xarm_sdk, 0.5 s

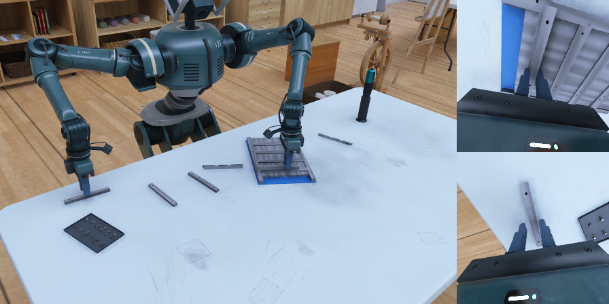R 229 -537 790, 0 -1 -100, 100 -10 0, 27. L 503 85 793, 2 -1 -100, -84 54 -2, 14. Base. Camera 1356 -873 1575, -67 54 -50, 62 79 3
right.set_servo_cartesian([229.1, -536.8, 790.0, 179.8, 0.3, 84.4])
right.set_gripper_position(206)
left.set_servo_cartesian([503.4, 85.5, 792.9, -178.7, 0.3, -122.5])
left.set_gripper_position(105)
base.move(0.0, 0.0, 0.0)

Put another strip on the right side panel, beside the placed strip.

right.set_servo_cartesian([230.8, -533.7, 780.6, 180.0, -0.1, 84.3])
left.set_servo_cartesian([506.4, 84.3, 793.7, -179.4, 0.2, -122.1])
left.set_gripper_position(0)
base.move(0.0, 0.1, 0.0)
